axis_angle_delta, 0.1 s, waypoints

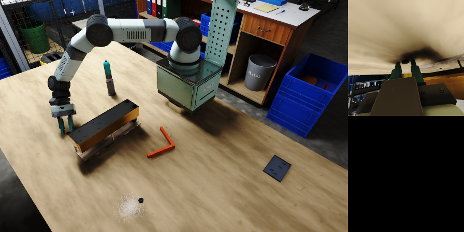R 565 -223 19, 35 61 -71, -87 50 0, 28. Camera 754 585 790, -55 -48 -68, -69 72 4

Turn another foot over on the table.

position: -0.1 -0.1 0.0; rotation: -0.23 -0.26 0.94 0.7; gripper: 2.4
